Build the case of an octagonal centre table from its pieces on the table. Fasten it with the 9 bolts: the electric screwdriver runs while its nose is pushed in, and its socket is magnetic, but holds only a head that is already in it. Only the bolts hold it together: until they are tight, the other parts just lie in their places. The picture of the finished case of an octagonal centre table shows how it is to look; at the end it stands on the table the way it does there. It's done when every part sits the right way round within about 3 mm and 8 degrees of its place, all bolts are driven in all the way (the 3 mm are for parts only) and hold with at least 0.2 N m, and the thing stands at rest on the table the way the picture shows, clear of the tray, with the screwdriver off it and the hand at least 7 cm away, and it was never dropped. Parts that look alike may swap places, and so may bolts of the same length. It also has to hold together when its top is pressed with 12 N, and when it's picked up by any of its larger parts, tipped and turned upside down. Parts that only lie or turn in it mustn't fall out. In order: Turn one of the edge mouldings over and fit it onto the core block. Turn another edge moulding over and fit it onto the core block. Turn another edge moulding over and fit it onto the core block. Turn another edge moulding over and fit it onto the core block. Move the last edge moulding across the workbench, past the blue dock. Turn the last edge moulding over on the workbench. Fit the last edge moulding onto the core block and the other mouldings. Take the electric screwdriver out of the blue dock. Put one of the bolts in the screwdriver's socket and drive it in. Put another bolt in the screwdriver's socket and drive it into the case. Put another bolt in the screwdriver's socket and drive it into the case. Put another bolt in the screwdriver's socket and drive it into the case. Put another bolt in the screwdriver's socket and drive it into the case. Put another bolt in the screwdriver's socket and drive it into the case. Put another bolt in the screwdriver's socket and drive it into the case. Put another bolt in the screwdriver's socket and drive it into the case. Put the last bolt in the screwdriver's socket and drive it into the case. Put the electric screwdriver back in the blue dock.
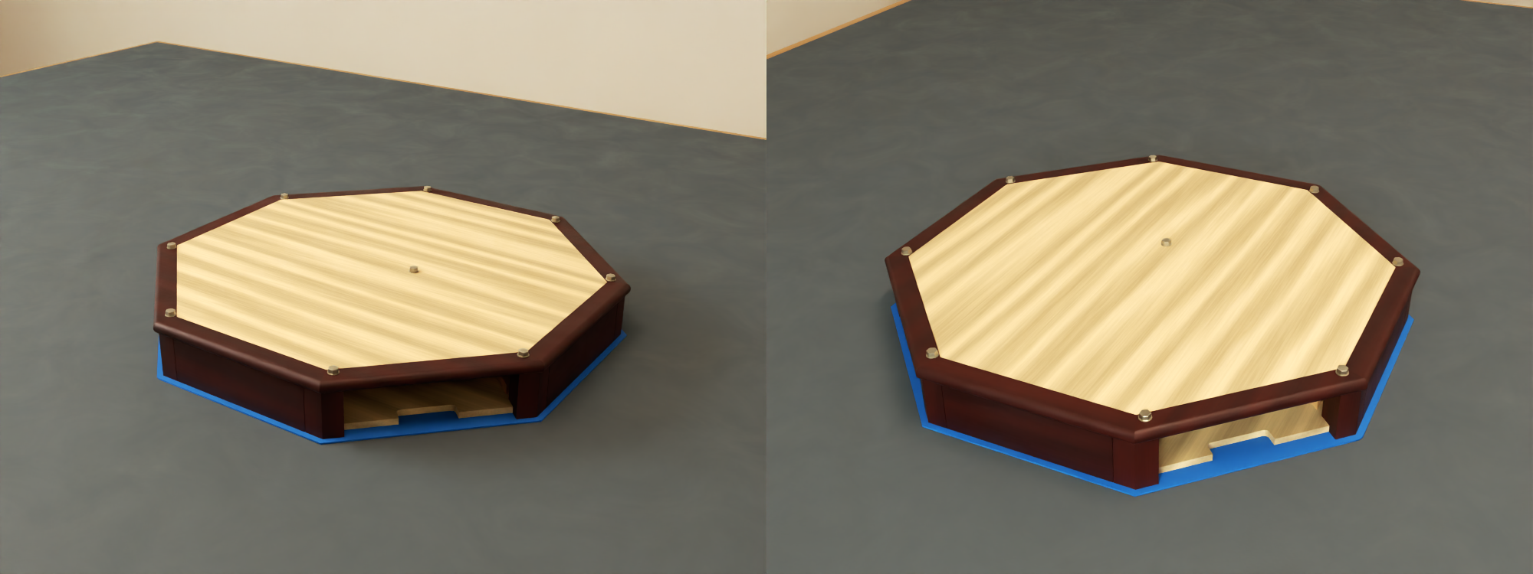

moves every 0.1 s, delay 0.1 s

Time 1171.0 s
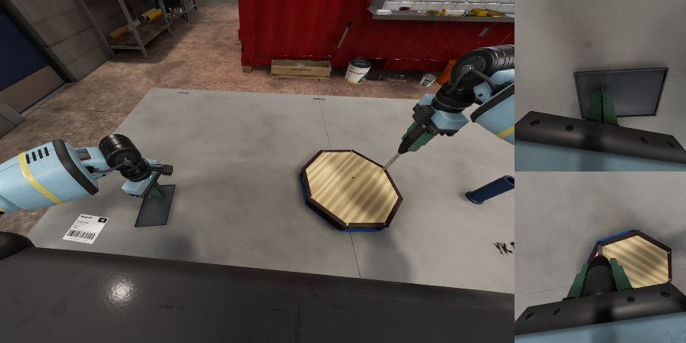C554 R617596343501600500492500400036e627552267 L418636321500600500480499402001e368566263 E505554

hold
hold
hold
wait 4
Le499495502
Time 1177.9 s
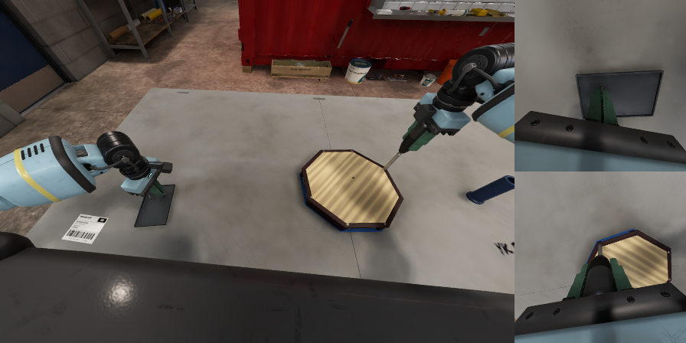C554 R617595342501600500492500400036e627551267 L421632321505600499480500402001e368563264 E505554

R498490500 L532479501499498485500
R494482498 L541478500498498481500
R488474496 L548479497497498478500
R481473494 L552481496497498476500
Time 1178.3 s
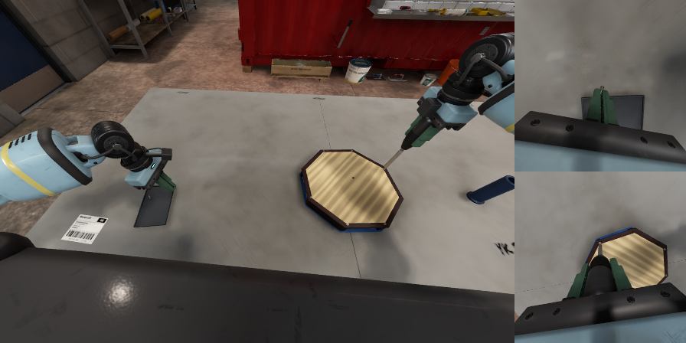C554 R614588341500600500492500400036e627549267 L438622320532595497483502401001e369564265 E505554

R474473493 L554484496497498475500
R466474493e497484504 L555486496497498475500
R460476492e496479505 L555488497497498476500
R457479491e495478505 L555489498497498476500
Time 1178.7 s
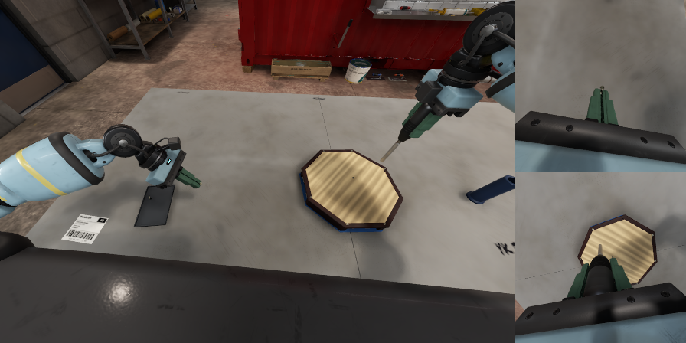C554 R600577338501600500492500400036e626542268 L462615319564577494488503401001e372570267 E505554

R455481490e492481507 L556491498497498475500e517523508
R454483489500500501500e490481508 L556492499497499475500
R452486489e489483509 L554492499497499476500e525532506
R452490489 L552493499496498477500
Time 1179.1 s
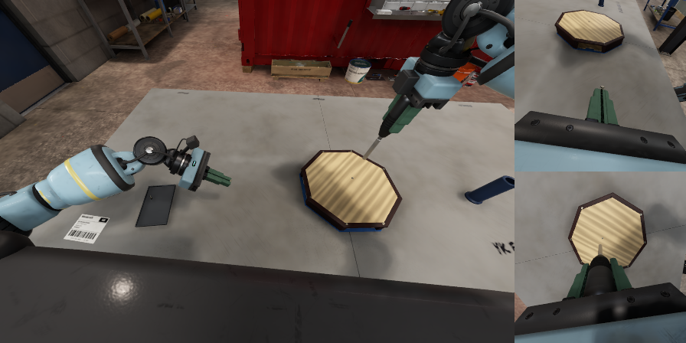C554 R580571334500600501492501400036e622535272 L487612319588548493490502400001e382583271 E505554

R452492488e483492514 L549495498496499478500
R452488489e482482512 L542493499498499481500e529530499
R454493489 L532497497498499485500
R454496488 L522499496498499490500
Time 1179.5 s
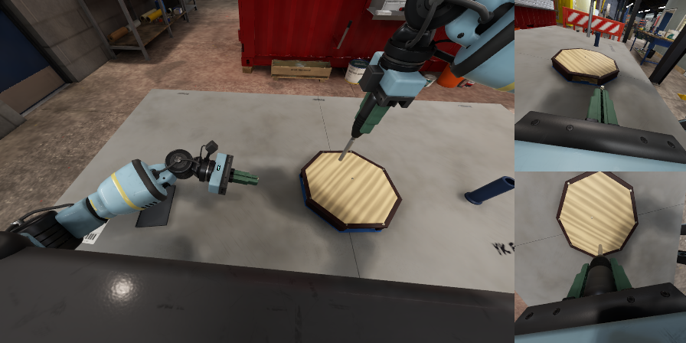C554 R559568329501600500492500400036e614530278 L505610318598521492492500400001e394596270 E505554

R452491489e475489515 L513496500499499494500
R452496489 L506501499499500497500
R452497490 L502501499
R451498489
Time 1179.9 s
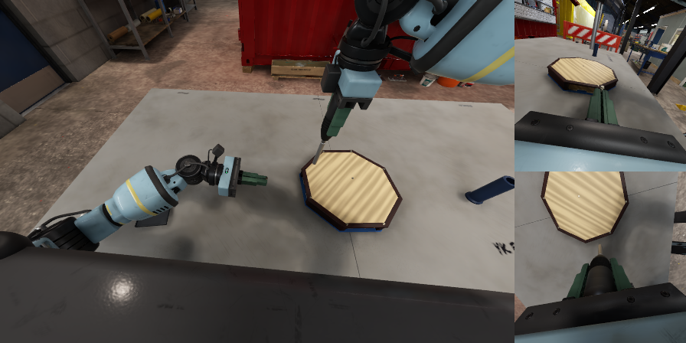C554 R537566324500600500492500400036e602527285 L509609318599514493493499400001e398600270 E505554

R451498489
R454501489
R459503490
R467505492
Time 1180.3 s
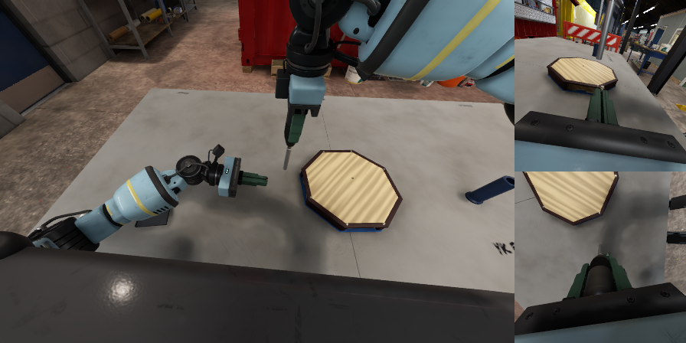C554 R517566319500600500492501400036e587525291 L509609318599515493493499400001e398599270 E505554

R475505495e481498505
R484504497
R492503498
R497502499
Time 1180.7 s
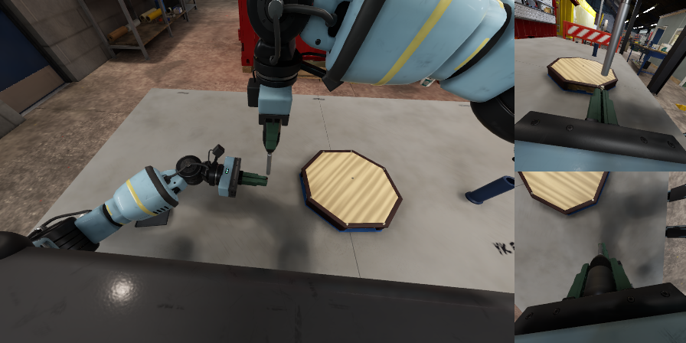C554 R509569318500600501492501400036e581525293 L509609318599515493493499400001e398599270 E505554

R499500499
hold
R500499500
hold
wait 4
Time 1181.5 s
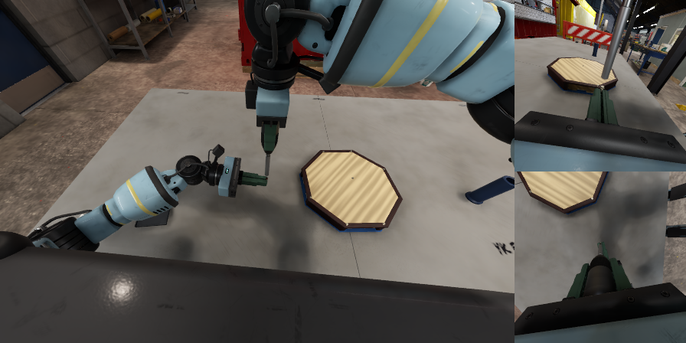C554 R509569318500600501492501400036e581526293 L509609318599515493493499400001e398599270 E505554

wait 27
R500501500
R501504499
R501507499
R500507499
R500506499 L500499500
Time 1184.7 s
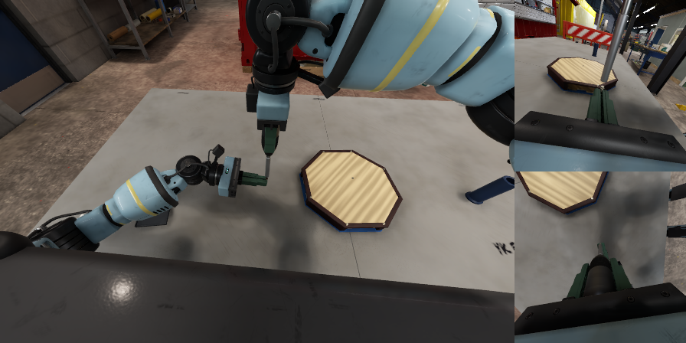C554 R509571318500600501492501400036e581527293 L509609318599515493493499400001e398599270 E505554

R500504499
hold
R500500500
R500500500
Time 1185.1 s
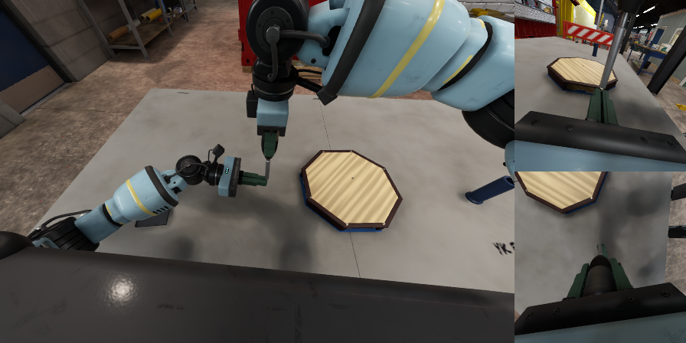C554 R509573317500600501492501400036e582528293 L509609318599515493493499400001e397599270 E505554

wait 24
R500500500500507500500
R500500500500521500500
R500500499500533500500
R501499499500538500500
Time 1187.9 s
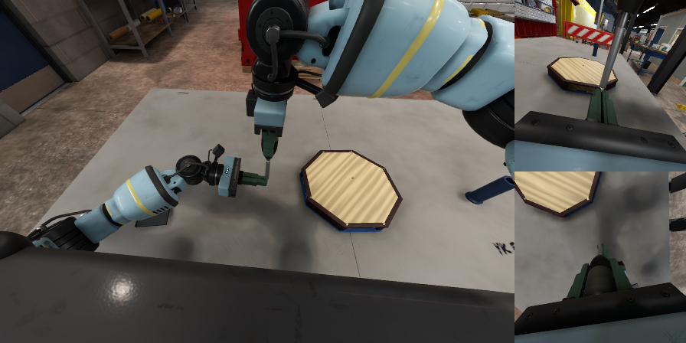C554 R509573317500600501470501404036e582527293 L509609318599515493493499400001e397599270 E505554

R501499500500523500500
R500500500500492500500
R500501500500470500500
R500500500500462500500
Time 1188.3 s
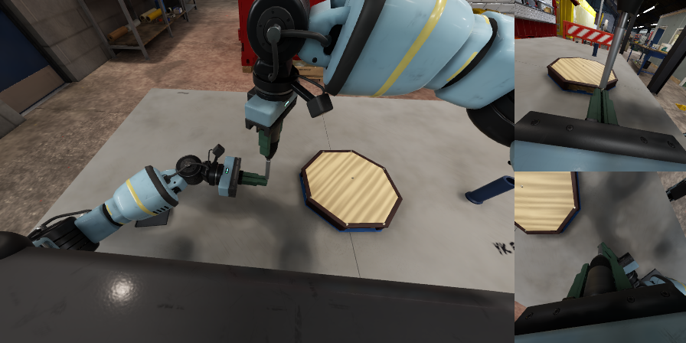C554 R509573317500600501459501409036e582528293 L509609318599515493493499400001e397599270 E505554

R500499500500461500500
R500500499500462500500
R499500499500462500500
R499500499499462500500
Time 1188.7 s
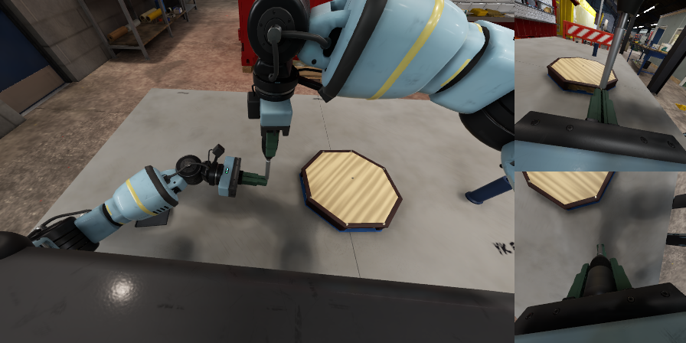C554 R509573317500600501516501401036e582530293 L509609318599515493493499400001e397599270 E505554

R500500500499482500500
R500499500499514500500
R500499500499533500500
R500499499500536500500
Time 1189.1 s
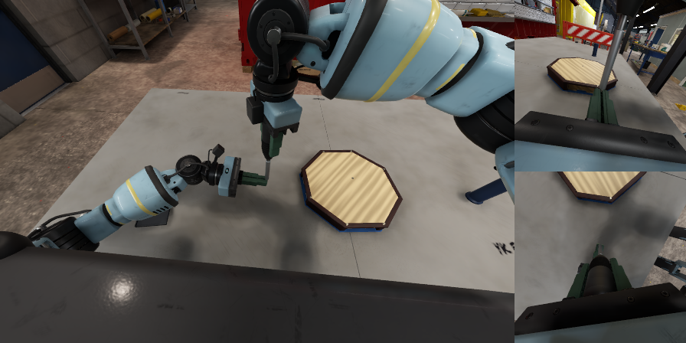C554 R509574317500600500523500403036e581530293 L509609318599515492492499400001e397599270 E505554

R500500499500527500500
R500500499500512500500
hold
hold
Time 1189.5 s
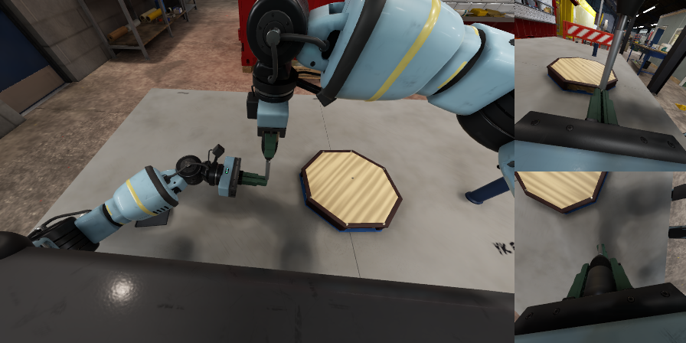C554 R509574317500600501492501400036e582529293 L509609318599515493493499400001e398599270 E505554

hold
hold
Re499513503
Le499502501
Re499505501
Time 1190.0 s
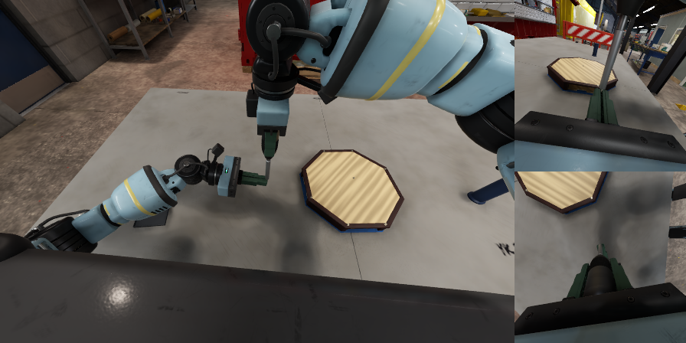C554 R509572316500600500492500400036e581531293 L509608317599515492493499400001e397599270 E505554

hold
hold
hold
hold
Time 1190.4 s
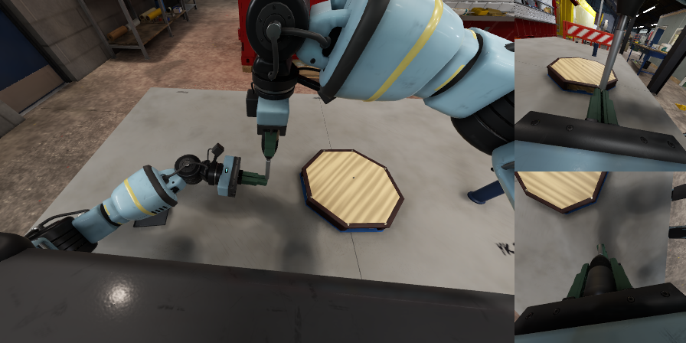C554 R509572317500600501492501400036e581531293 L509608317599515493493499400001e397599270 E505554

R500500500
hold
hold
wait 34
L500500500500500500515
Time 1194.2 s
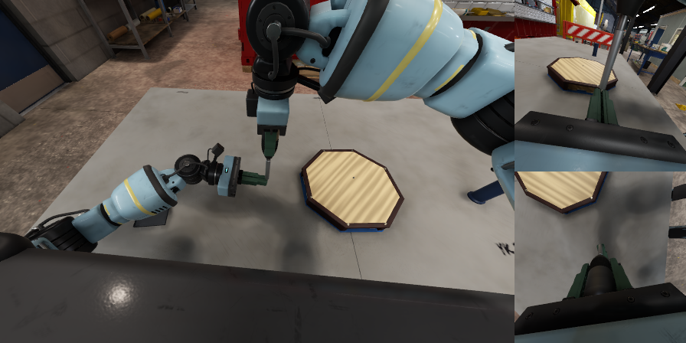C554 R509572317500600501492501400036e581531293 L509608317599515493493499400001e397599270 E505554

L500500500500500500505
hold
R500498500 L500501500500500500495
R500497499 L500500500500500500506
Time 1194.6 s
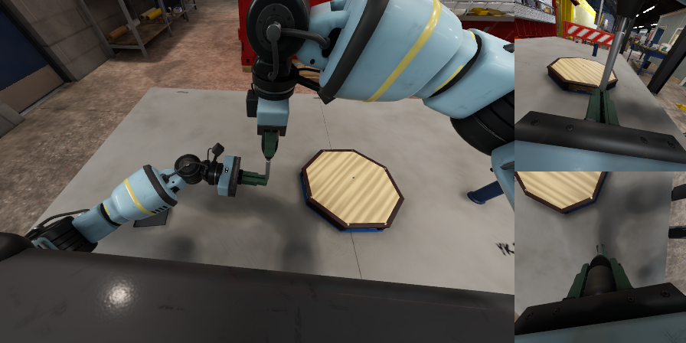C554 R509572317500600501492501400036e581531293 L509608317599515493493499400005e397599270 E505554

R501494499 L499500500
R503491500 L497500500
R508489501 L493501500
R515489500e514489495 L489500500501500501500
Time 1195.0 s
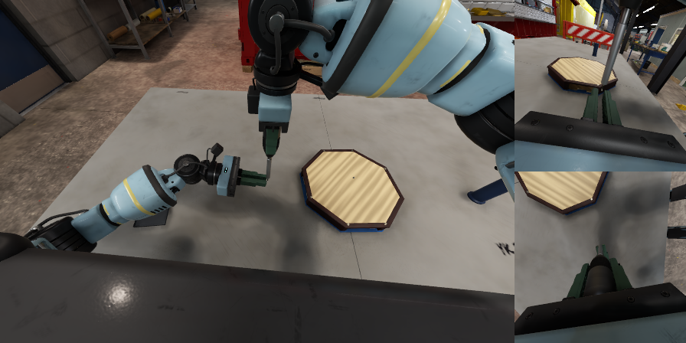C554 R511569317500600501492501400036e583530293 L508608317599515493493499400009e396599269 E505554

R525489499e523484490 L483499500503500504500e487488497
R534489498 L476498500504501507500
R541492498 L470498501506502510500
R547500498 L465502499507502513500
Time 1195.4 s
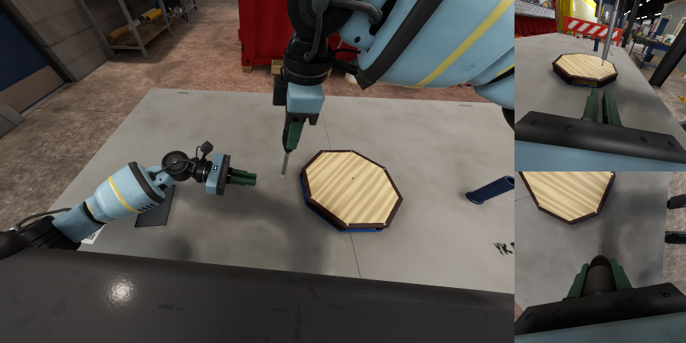C554 R525567317500600501492501400036e595527289 L497609318596525492491504400009e388593269 E505554

R550498499e541502480 L462499501509503515500
R550499498 L459499500509504517500
R550500499 L458500501509504518500
R550501500 L456503501509505518503
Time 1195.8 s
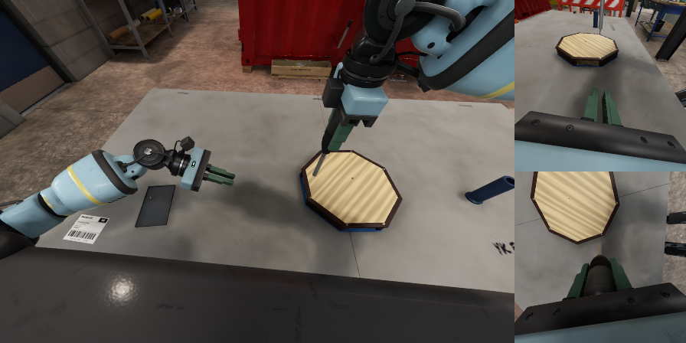C554 R547568316500600501492501400036e613530279 L480609318587549493484515402009e377580267 E505554

R550502500 L456503501509506518503
R550503499 L456505500509506518503
R550504498 L457505500508506518495
R551505499e526505471 L456504500507507518500
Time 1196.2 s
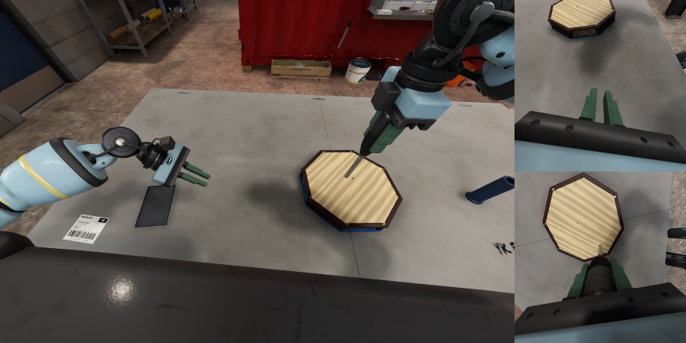C554 R569569316500600500492500400036e627534267 L460610318569572495470522407008e370570264 E505554

R551506499 L456505501507508518500
R550506499 L456507502507508518500
R550508499 L456507503506508518500e493484495
R549512499 L456509501505508518500
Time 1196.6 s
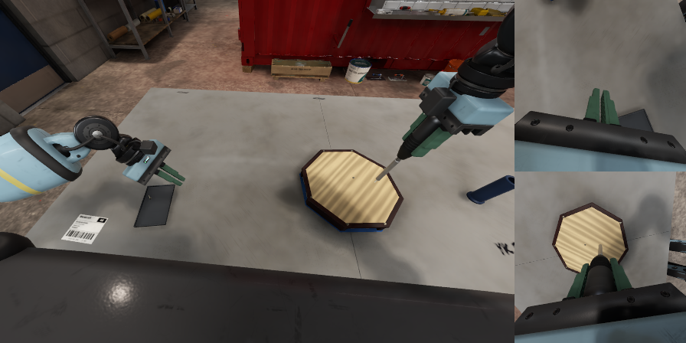C554 R592572315500600500492500400036e636536254 L441612319547588496453521414005e366563261 E505554

R547514500 L456509501505508518500
R545516500 L457510500504509518500
R539517499 L458511500504509518500
R533518499 L460513501503508517500
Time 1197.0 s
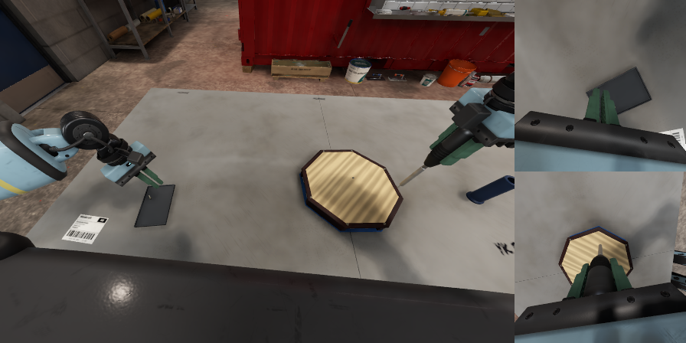C554 R612580315500600500492500400036e641540245 L421617319521598498438512422005e364560258 E505554

R524517499 L465513501502507515500
R515515499e503501493 L473512501502506512500
R507510499 L481510501501504509500
R502505500 L488506500501503506500
